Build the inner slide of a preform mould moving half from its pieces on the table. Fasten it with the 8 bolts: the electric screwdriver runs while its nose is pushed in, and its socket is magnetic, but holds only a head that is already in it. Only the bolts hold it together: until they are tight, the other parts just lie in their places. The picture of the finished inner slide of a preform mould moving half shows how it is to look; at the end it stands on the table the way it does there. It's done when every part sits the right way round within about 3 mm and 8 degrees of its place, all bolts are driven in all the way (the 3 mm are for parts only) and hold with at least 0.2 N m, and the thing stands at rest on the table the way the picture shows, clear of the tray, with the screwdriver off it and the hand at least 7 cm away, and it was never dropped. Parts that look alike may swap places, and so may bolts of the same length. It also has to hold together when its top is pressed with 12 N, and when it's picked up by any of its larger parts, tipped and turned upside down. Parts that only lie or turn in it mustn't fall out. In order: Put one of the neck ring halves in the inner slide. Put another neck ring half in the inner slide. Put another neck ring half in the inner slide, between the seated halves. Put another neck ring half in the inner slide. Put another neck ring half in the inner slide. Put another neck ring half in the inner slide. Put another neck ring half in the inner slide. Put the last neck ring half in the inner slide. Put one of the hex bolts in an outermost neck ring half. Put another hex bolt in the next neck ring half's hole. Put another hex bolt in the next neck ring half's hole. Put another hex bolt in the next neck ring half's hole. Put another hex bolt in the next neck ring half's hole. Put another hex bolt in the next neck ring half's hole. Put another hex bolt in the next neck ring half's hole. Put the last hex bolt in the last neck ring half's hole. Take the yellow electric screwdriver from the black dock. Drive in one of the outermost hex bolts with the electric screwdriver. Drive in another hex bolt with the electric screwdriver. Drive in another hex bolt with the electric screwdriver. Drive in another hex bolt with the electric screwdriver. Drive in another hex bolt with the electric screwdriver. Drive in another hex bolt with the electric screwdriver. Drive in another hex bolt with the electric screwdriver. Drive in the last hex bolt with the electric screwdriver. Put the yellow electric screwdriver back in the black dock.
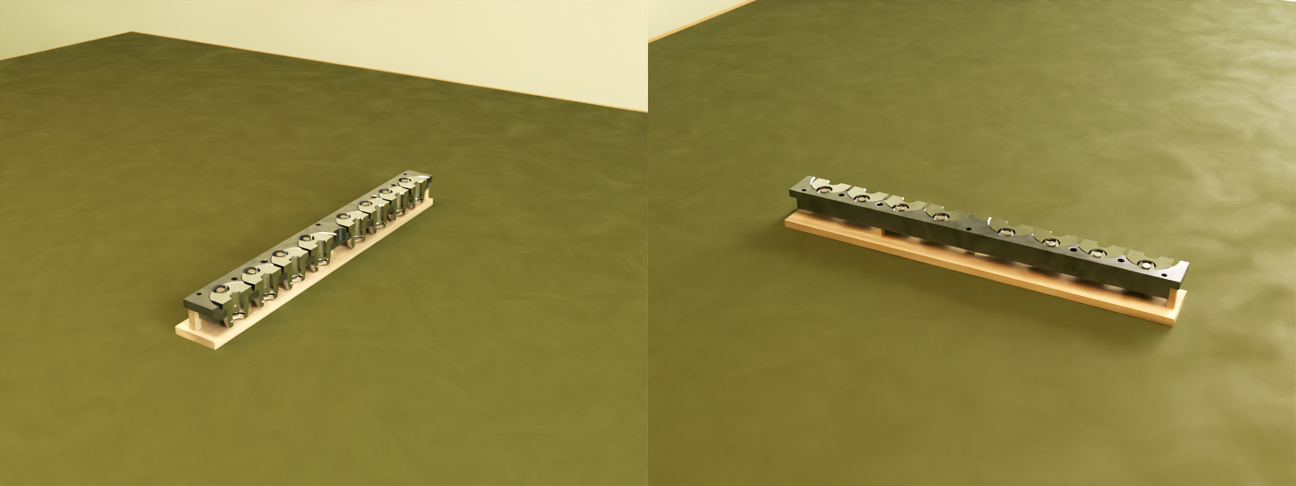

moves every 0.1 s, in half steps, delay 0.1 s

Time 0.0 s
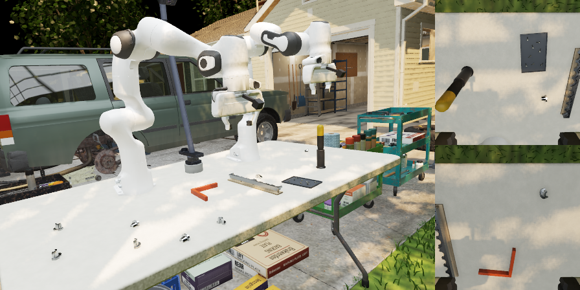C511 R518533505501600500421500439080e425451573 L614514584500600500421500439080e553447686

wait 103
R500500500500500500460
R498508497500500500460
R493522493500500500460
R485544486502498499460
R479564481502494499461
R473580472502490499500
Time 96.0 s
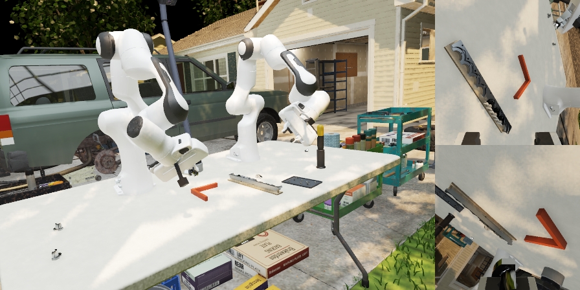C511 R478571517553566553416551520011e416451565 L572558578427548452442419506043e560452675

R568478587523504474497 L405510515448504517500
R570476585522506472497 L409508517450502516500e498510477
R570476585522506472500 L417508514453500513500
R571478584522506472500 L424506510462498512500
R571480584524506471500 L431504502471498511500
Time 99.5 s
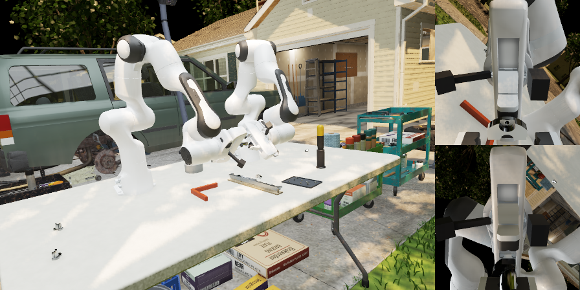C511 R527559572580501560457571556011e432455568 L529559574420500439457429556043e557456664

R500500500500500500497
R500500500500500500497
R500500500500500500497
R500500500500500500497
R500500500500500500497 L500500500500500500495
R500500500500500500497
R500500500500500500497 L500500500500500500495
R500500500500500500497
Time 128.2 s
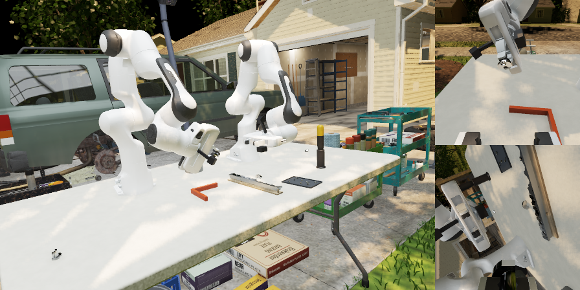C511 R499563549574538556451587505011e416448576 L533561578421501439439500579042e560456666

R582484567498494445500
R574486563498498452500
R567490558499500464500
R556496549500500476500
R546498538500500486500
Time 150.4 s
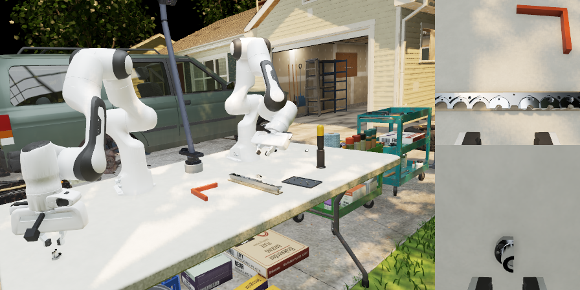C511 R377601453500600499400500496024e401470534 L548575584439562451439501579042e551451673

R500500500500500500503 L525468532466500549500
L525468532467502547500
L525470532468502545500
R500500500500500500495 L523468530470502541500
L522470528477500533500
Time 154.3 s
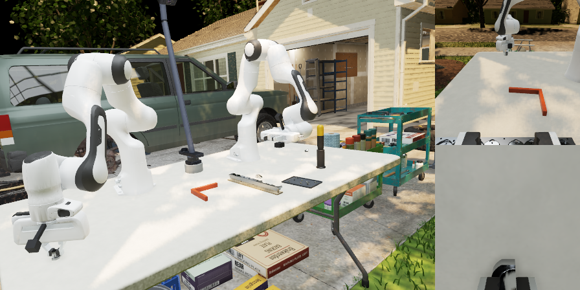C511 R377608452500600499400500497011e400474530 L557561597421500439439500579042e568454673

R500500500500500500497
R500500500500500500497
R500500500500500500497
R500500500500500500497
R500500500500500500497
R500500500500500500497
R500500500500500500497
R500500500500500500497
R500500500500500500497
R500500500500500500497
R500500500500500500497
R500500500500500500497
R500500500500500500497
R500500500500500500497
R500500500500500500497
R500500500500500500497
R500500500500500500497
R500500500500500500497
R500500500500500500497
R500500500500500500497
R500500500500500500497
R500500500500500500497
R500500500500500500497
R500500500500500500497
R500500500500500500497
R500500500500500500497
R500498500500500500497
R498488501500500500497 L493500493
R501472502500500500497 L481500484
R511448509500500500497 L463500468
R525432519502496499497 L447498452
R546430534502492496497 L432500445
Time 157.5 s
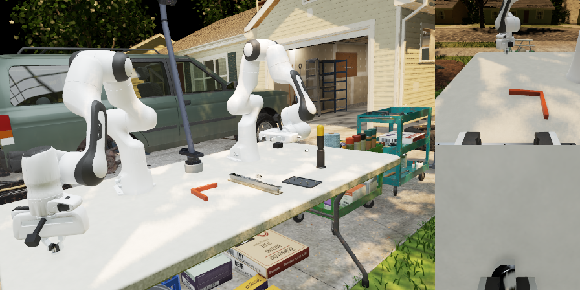C511 R378602453500600499400500498011e401471533 L554561593421500439439500579042e566455672

R563442551504490495497 L425500445
R574454560507488493504 L431500453
R578460562508486490500 L444500461
R580466566511486488500 L463500472
R583468569511488485500 L476500483
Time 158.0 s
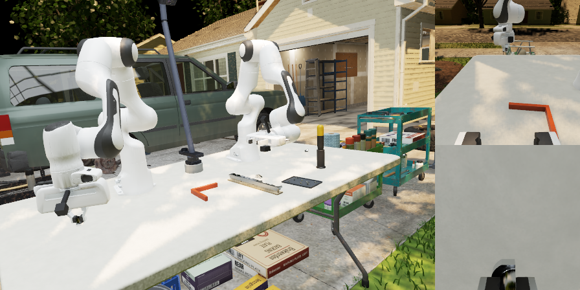C511 R394588466505600502401505488011e403457549 L536561580421500439439500579042e562456666

R584472571511490485500 L490500492
R587474571510488483500 L496500498
R587478568512488482500
R586476567512490482500 L500500500
R587476568512490482500
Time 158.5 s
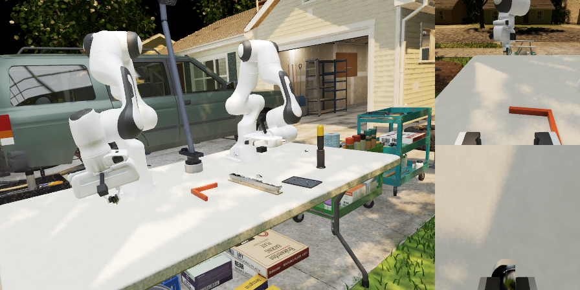C511 R416581484518598512404520479011e404450563 L533561578421500439439500579042e561456665

R585478569512490482500
R584480568512490479500
R584480568512492479500
R584480568511492478500
R585482569513490476500
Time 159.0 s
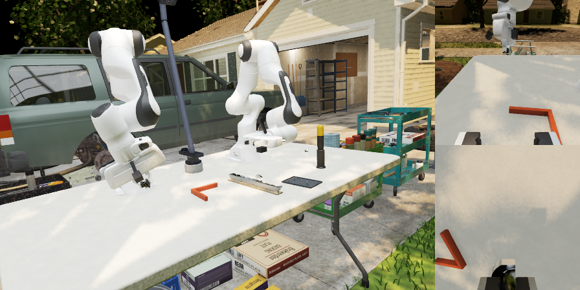C511 R438575502533592523411538474011e406447574 L533561578421500439439500579042e561456665

R587482568513492476500
R588484570513492476500
R587482568513492474500
R585482569515492472500
R585480569514492471500
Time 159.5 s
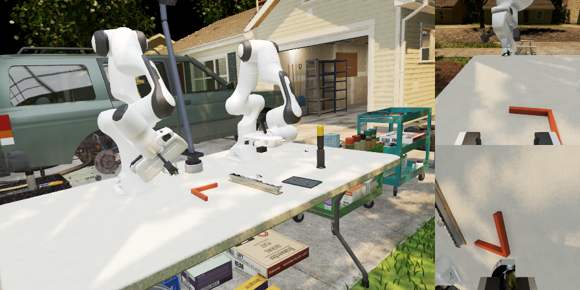C511 R460571520548580536423558473011e407446581 L533561578421500439439500579042e561456665

R587480571514494471500
R585480569514494468500
R587480568514494468500
R587482568515494465500
R587482568516494464500
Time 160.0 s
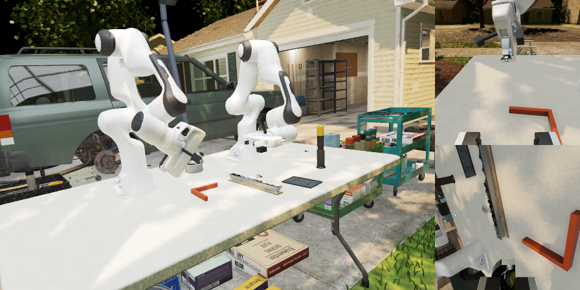C511 R482566538564560548443579477011e410446582 L533561578421500439439500579042e561456665

R584484568518496460500
R586484567519496457500
R584486568519498457500
R585484569519498457500
R582484565517500461500
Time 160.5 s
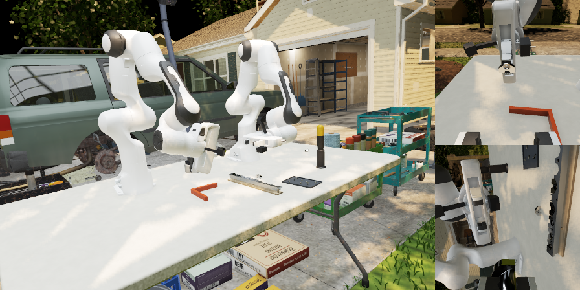C511 R505562556577527558475596488011e418449574 L533561578421500439439500579042e561456665

R577488558514500468500
R567492551511500478500
R556496541508502487500
R539498531
R525500519
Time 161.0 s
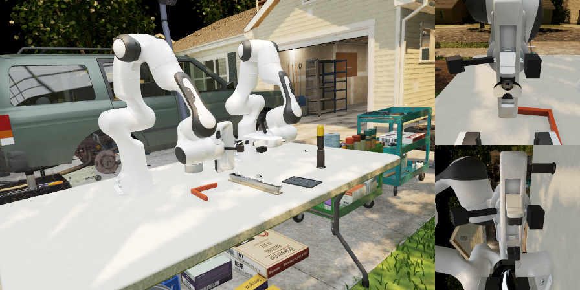C511 R523559570580501560499600499011e429454567 L533561578421500439439500579042e560456665

R512502511
hold
hold
hold
hold
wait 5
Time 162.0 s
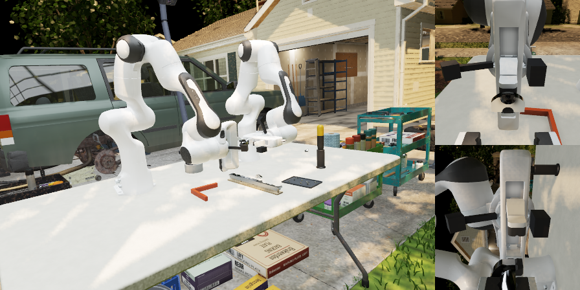C511 R527559573580501560500600500011e431455568 L533561578421500439439500579042e561456665

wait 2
L496498498
L491494494
L485490489500502500500
L479490483
L476492483
L481496487
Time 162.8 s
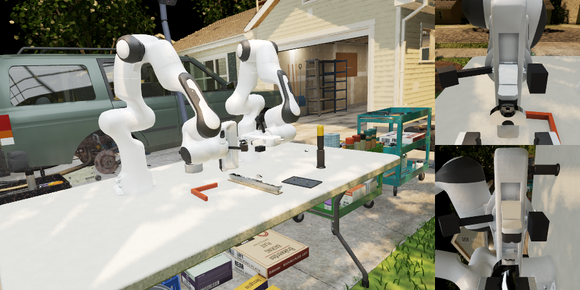C511 R527559573580501560500600500011e431455568 L530560576420500439439500580042e559456665

L490500492
hold
hold
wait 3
L500500500500500500495
hold
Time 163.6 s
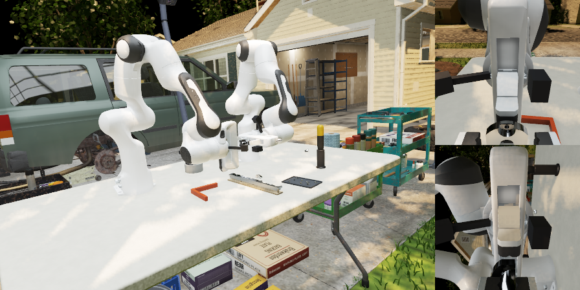C511 R527559573580501560500600500011e431455568 L528559574421500439439500579042e558456665

L500500500500500500495
hold
L500500500500500500495
hold
hold
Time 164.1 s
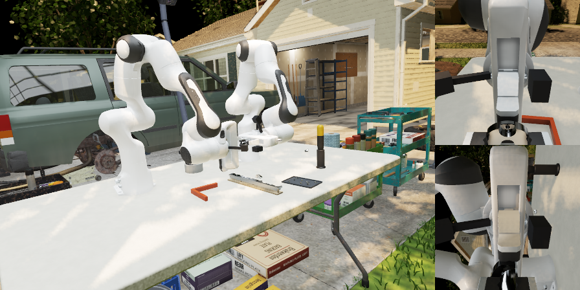C511 R527559573580501560500600500011e431455568 L528559574421500439439500579031e558456665

hold
L500500500500500500495
hold
L500500500500500500504
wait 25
R502500499500500500514
R502500499500500500513
hold
hold
R497500500 L501500502
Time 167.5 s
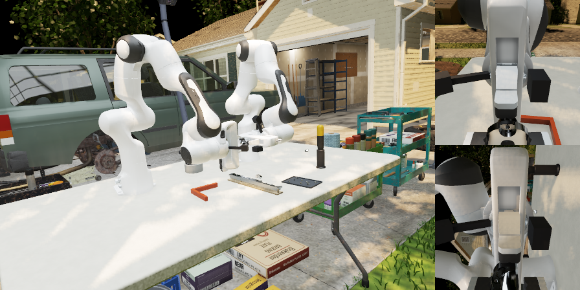C511 R527559573580501560500600500024e431455567 L528559574421500439439500579031e558456665

R490500492 L510498508
R477500482 L520500515
R460500467498500501500 L530504518504500495500
R446502455496498505500 L531508517509500489500
R440506442494496516500 L530512508517502476500
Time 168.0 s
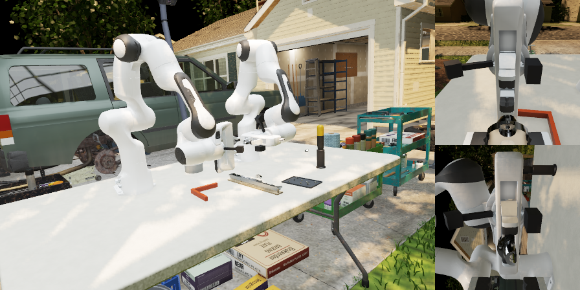C511 R521559568580502560499600499024e429454567 L532560577421503439439500579031e559455666

R440510435488496528500 L526520502526502464500
R441512427482496540500 L523526494533500457500
R442512421478496549500 L519532489535498453500
R443514415476496553500 L516534484536500450500
R444516410475496554500 L513536481536500450500
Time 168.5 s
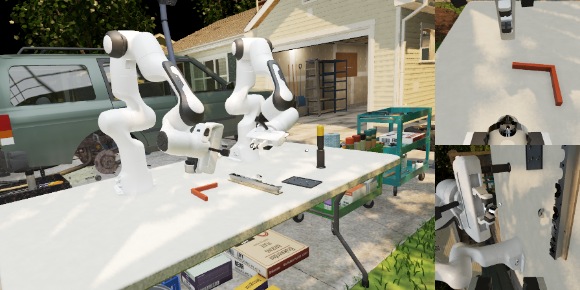C511 R505562550573534559467593486024e419450572 L539567577428543446440499580031e553451673

R443518405474498553500 L511538478536498450500
R445518401474500553500 L510540476536498450500
R447518403472502551500 L512540475533500453500
R445518401472502551500 L509538474529500455500
R445518401471504550500 L507536478527498459500
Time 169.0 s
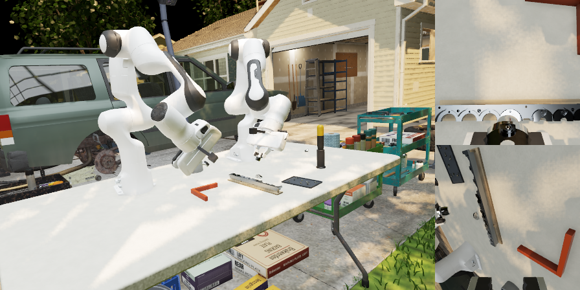C511 R490566525546575547430564468024e416448574 L542577571454583467440498580031e549453667

R447518403470504548500 L505534482524498461500
R447516403470504548500 L505534482524500464500
R445516401469504546500 L503534483526502464500
R447516403473504541500 L504536488526500464500
R448514409475504534500 L505540489523500467500
